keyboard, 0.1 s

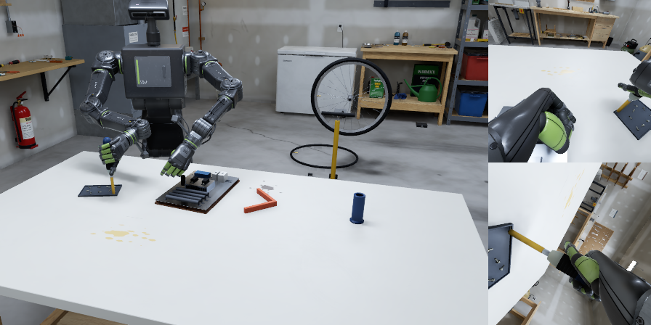R -549 567 1481, -93 27 -26, 29 8 -95, 0, tips 65 97 77, 21 31 75, 5 28 63, -11 28 61, -27 38 70. L -301 619 1490, -62 77 14, 10 -10 99, 0, tips 21 -44 80, 17 -47 124, 6 -44 74, -10 -40 66, -22 -38 60. Base. Camera 1476, 0 36 93, 100 0 0

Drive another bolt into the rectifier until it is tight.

R> d1 r1
